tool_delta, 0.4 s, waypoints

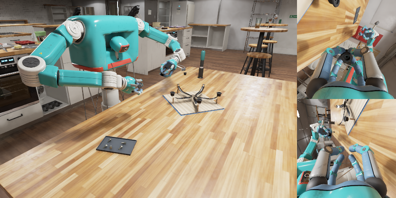R -49 348 924, 57 41 71, -69 71 13, 20, tips 0 -16 122, 17 0 122, 0 17 122, -17 0 123. L 95 344 1160, -56 41 -72, 60 -40 -70, 17, tips 0 14 122, 13 0 122, 0 -17 122, -17 0 122. Base. Camera 512, 0 41 91, 100 0 0

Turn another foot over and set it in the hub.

R543542437472546535502t500499501i500500501m500501501r499500501 L539478452536553513485t500494498i486497492m498517491r516497492
